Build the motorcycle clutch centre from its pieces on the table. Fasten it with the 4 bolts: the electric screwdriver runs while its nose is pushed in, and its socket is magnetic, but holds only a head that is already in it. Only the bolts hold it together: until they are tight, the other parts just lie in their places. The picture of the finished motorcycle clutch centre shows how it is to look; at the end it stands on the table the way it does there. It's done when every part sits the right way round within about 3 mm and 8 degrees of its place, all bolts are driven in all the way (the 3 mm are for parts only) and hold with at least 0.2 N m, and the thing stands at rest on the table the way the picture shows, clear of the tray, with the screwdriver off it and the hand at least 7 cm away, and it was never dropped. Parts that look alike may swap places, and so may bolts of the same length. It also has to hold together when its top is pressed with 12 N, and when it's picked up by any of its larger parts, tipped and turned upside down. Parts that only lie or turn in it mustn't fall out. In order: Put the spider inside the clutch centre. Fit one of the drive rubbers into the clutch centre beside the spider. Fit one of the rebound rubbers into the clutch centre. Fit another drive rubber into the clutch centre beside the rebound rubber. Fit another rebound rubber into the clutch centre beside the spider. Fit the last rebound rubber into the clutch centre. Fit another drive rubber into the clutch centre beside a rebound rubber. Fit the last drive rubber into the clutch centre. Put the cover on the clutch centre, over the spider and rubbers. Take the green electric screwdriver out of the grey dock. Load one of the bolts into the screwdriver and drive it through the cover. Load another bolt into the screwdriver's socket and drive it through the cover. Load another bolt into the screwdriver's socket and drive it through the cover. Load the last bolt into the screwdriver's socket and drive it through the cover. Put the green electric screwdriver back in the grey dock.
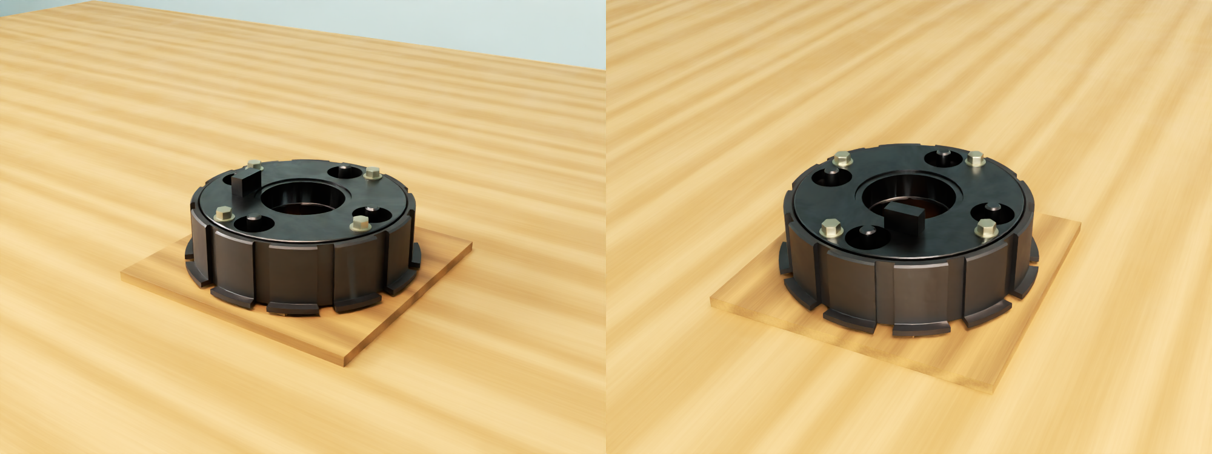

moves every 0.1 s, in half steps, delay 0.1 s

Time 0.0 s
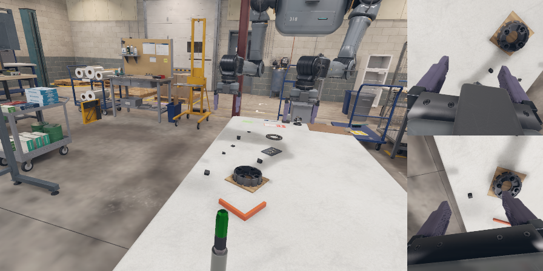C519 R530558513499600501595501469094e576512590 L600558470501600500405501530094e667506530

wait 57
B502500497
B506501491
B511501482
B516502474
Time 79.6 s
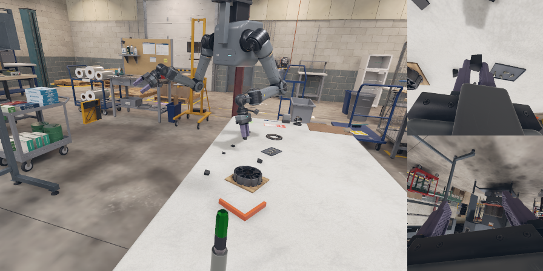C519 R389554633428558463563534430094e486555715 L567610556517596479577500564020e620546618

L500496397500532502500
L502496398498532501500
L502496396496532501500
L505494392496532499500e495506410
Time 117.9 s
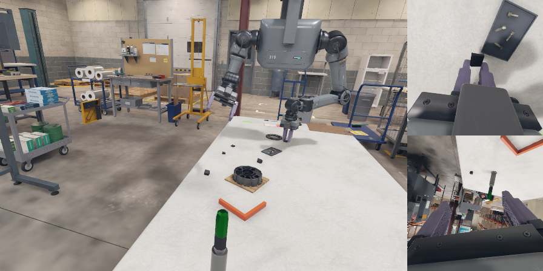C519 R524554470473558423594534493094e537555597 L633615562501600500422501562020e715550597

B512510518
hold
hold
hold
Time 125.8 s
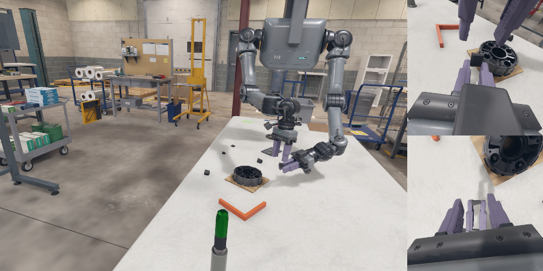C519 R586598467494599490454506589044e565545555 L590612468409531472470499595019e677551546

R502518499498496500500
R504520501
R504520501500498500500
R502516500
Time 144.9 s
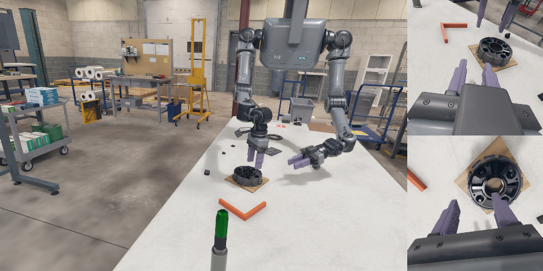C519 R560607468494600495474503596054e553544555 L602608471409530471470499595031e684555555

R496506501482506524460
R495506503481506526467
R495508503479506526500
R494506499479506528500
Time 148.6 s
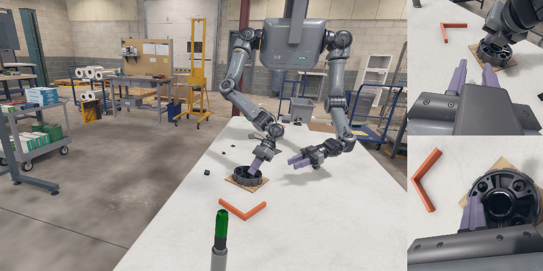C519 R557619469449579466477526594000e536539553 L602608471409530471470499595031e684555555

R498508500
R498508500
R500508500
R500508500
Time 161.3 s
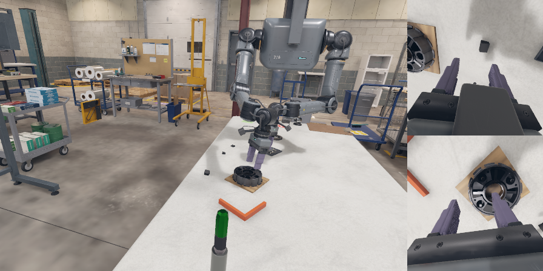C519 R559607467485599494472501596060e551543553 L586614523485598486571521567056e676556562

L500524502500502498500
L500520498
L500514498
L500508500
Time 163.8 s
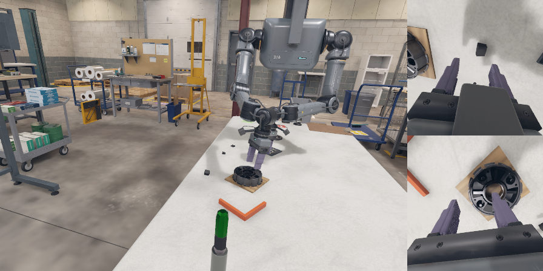C519 R559607467485599494472501596060e551543553 L586619523485598486572520567056e676556559

L500514500
L498520500500498500500
L498524500
L500528500500498500500
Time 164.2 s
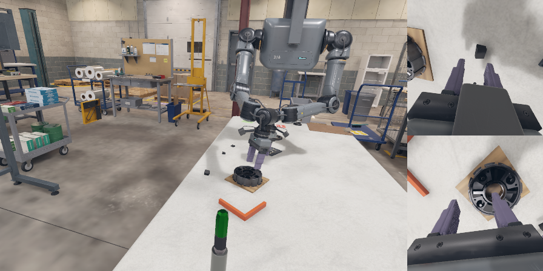C519 R559607467485599494472501596060e551543553 L586623523486598486571520568030e676555558

L500528500
L500526500
L500524500
L500520500
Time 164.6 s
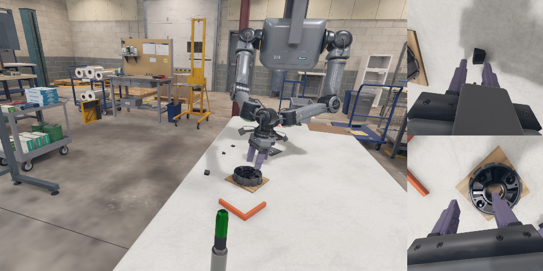C519 R559607467485599494472501596060e551543553 L585628523486598486571520568030e676555556

L502516500
L500512500
L500510498
L500506500
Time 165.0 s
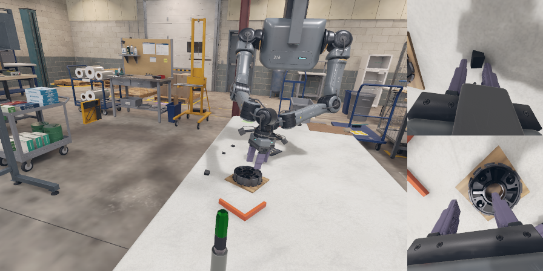C519 R559607467485599494472501596060e551543553 L586632523486598486571520568030e676554555

hold
hold
L500500500
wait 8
L500500500500500500482
hold
hold
hold
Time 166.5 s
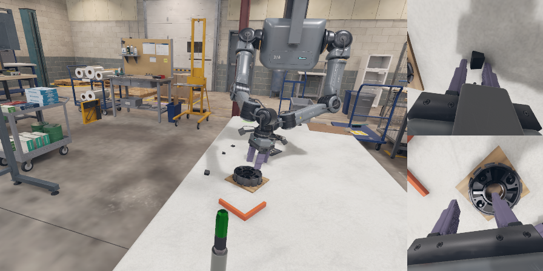C519 R559607467485599494472501596060e551543553 L586632523486598486571520568030e676554555

hold
hold
hold
L500494500
L500486500500500500492
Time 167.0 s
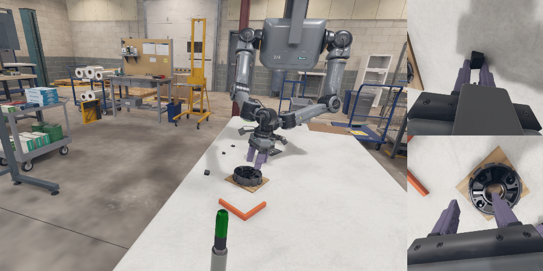C519 R559607467485599494472501596060e551543553 L586632523486598486571520568020e676554555

L500474500
L500464500
L500452500
L500446500
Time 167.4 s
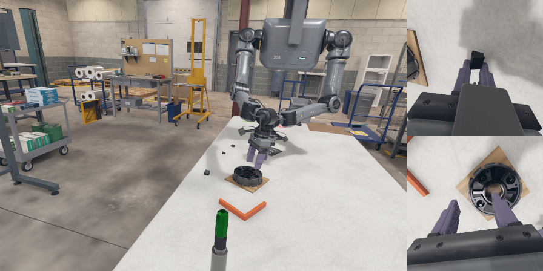C519 R559607467485599494472501596060e551543553 L586626523486598486571520568020e676555557

L500450500
L498458500
L498470500
L500482500
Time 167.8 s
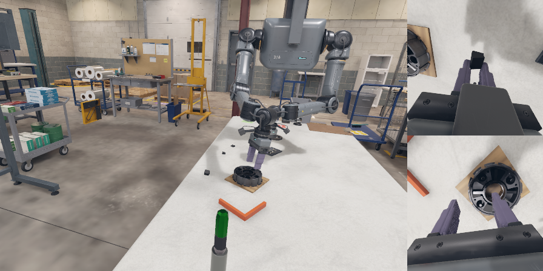C519 R559607467485599494472501596060e551543553 L586615523486598486571520568020e675556561

L500492500
hold
hold
hold
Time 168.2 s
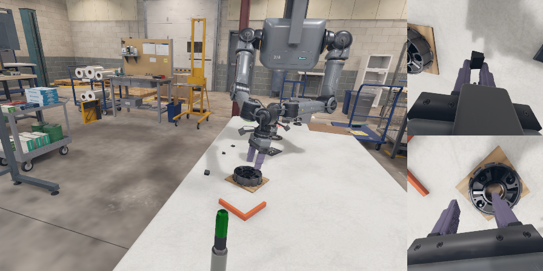C519 R559607467485599494472501596060e551543553 L586614523486598486571520568020e675556562

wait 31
B501502498
B506511488
L502500499 B513524473
B520537459
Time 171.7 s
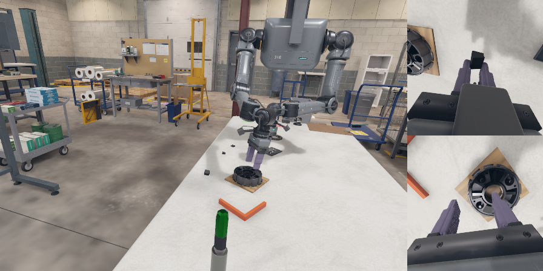C519 R557607467484599495476501597060e553543553 L586614522485598486573520565020e678556556

B524545450
B527549447
B526547448
B523541454
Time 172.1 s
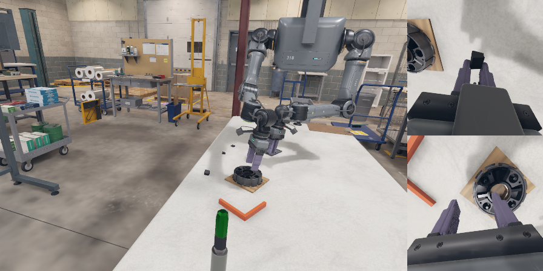C519 R556607464484599497490501599060e562543550 L592614514484598488582520554020e686556539

B517530466
B509517480
hold
hold
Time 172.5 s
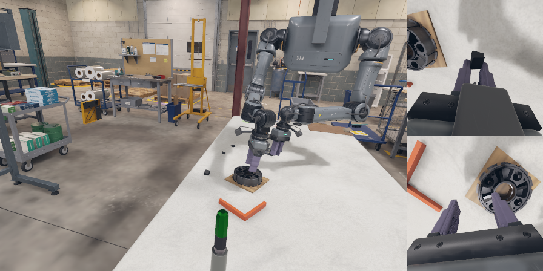C519 R554607461484599498499501600060e569543547 L595614508483598490586520547020e691556523

hold
hold
hold
hold
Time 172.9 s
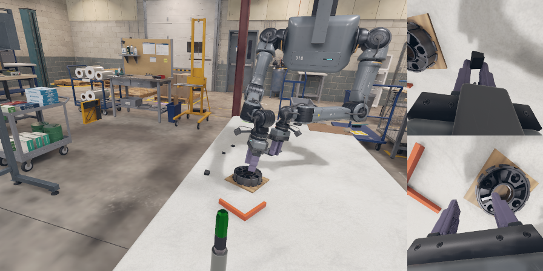C519 R554607462484599499498501600060e569543547 L595614509483598490586520547020e691556523

hold
hold
hold
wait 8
R501496504 L498500501501498502500
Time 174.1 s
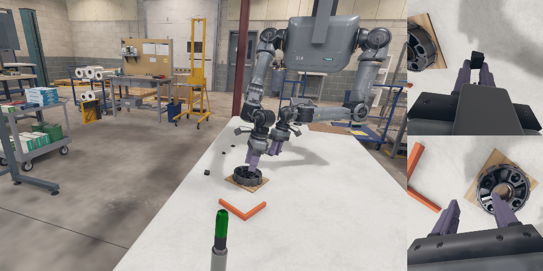C519 R554607462484599499498501600060e569543547 L595614509483598490586520547020e691556523

R502492511500502500484 L497500503503496505500
R501486521500504502500 L494500507506494510500
R501480529500504502500 L489502510508492516500
R503476540500506502500 L487502513511488521500
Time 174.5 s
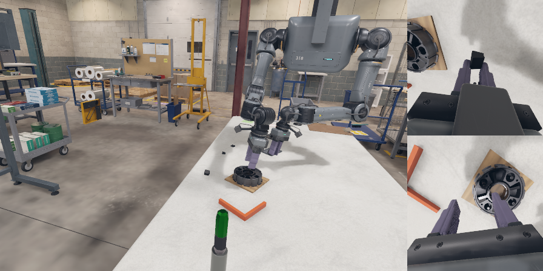C519 R554604466483599498501502600058e572546551 L593614510476597493582524552020e693557524

R505474548500508502500 L482500516513486524500
R507472557500510502500 L479500518516486526500
R507470563500510502500 L479500518518484527500
R509472568500510500500 L481498518518484527500
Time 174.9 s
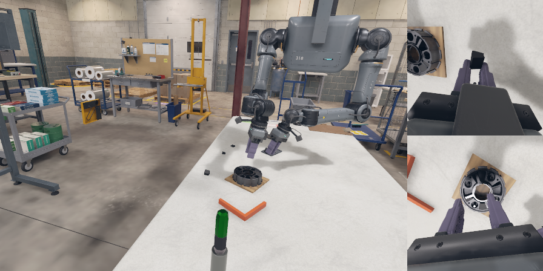C519 R556597478482598498507503600044e581553561 L589614514458591501570532564020e699558528

R510476572500510500500 L481498518518486527500
R511478573500510500500 L482498516520486527500
R513478573500510498500 L481500518523486526500
R513482573502510499500e549510553 L479500518523488524500
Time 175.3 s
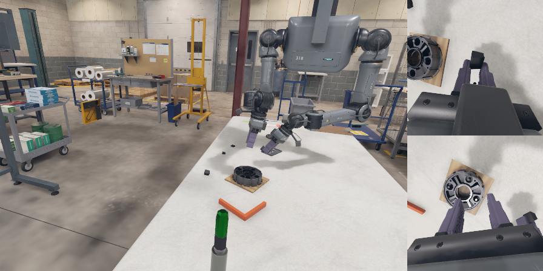C519 R558592494483598499515504599044e594556572 L585614518441580509556533576020e703558534

R515484574502510499500e535510562 L479498518523488524500
R515484576501510496500e533506568 L481498520525488524500
R514488579501510496500e533502568 L483498519525490524500
R515492576501510496500e531498567 L484498517525492524500
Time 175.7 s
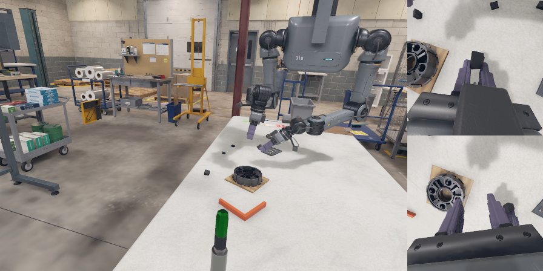C519 R561588511485599501523503597044e603558586 L580613522426566517543527586020e703558539

R516494572501508494500 L482496516525490523500
R517498566499508494500e536492556 L482496516527492523500
R517506559499508496500e520492562 L484498517527494523500
R516512547501506496500 L484496517528494521500
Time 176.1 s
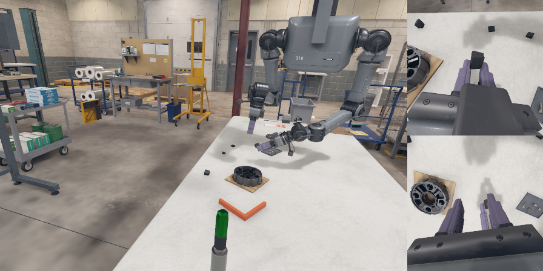C519 R564588524488599501528502596044e609557596 L577613525416550523535517592020e701558542

R514516536 L484496517526496519500
R511520521500502498500 L489498512523498518500
R510524511 L491496510519498515500
R507524504 L492496506514498510500
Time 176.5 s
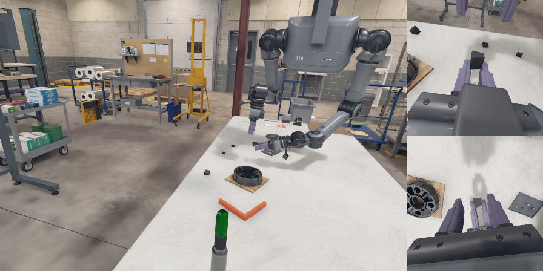C519 R567592531490600502531501595044e612555605 L574612529410533528531504595020e697558541

R506520501 L495498503509500506500
R504516499 L498500501503500503500
R504514499
R504512499
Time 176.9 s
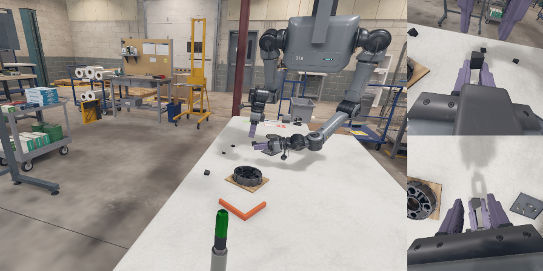C519 R569596531490600502531501595044e610555608 L573612530408528529530500595020e695558541

R502508499
hold
hold
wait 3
R502500500
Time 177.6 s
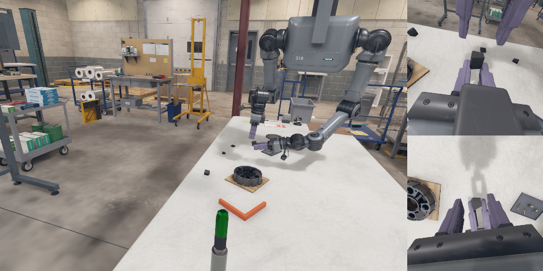C519 R569597531490600502531501595044e609555609 L573612530408528529530500595020e695558541

hold
R500500500
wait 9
R500502500
R500504500500500500485
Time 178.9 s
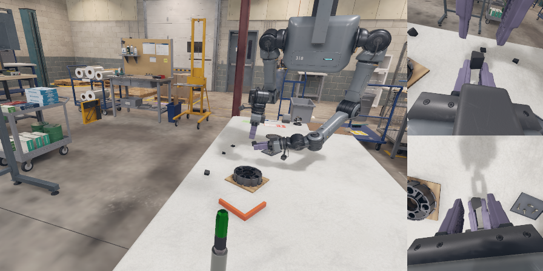C519 R569597531490600502531501595044e609555609 L573612530408528529530500595019e695558541

R502508499
R505512497
R505516497
R505518497
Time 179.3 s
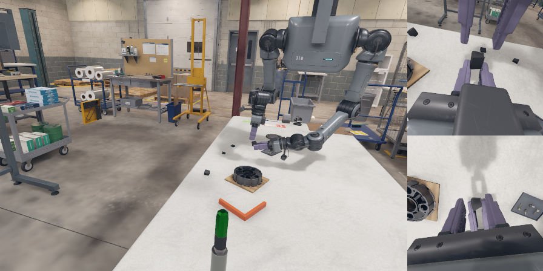C519 R570600531490600502531501595029e607555610 L573612530408528529530500595019e695558541

R505518497
R505518497498500500500
R504516499
R504514501
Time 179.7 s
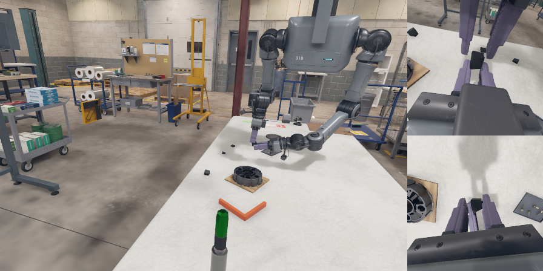C519 R571604530490600501531502595029e604555612 L573612530408528529530500595019e695558541

R502510499
hold
hold
R500500500500500500482
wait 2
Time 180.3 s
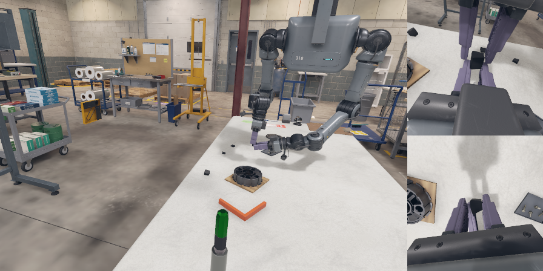C519 R571605530490600501531502595029e603555612 L573612530408528529530500595019e695558541

hold
hold
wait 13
L500500502500500500515
L500500502500500500512
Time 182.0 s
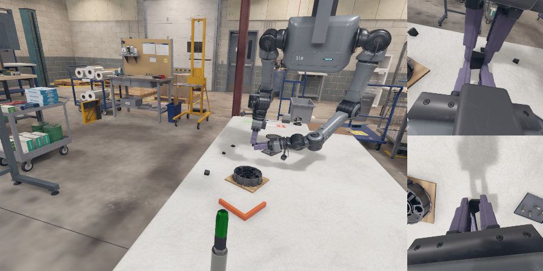C519 R571605530491600501531502595020e603555612 L573612530408528529530500595019e695558541

hold
hold
L500498498
L505498497
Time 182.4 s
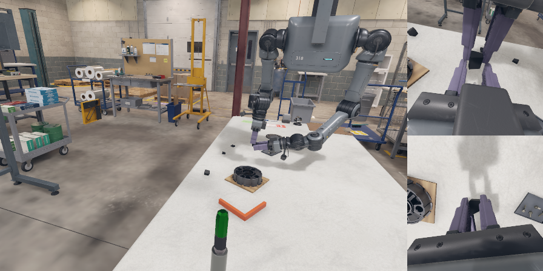C519 R571605530490600501531502595020e603555612 L573612530408528529530500595031e695558541

L509500498
R500498500 L514498495
R498494501 L520494492
R496486499 L527492490
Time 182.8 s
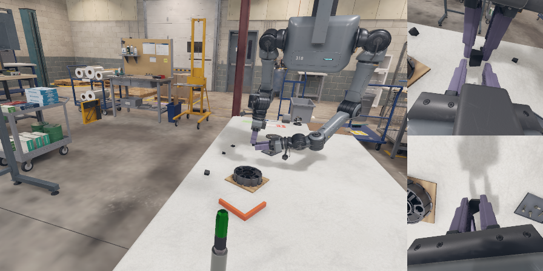C519 R571605530490600501531502595020e603555612 L576611529408528529530500595031e698558541

R495478497 L533492489
R492476484501498502500 L531492491
R487480470501498504500 L527492492
R479488450501498506500 L518494494
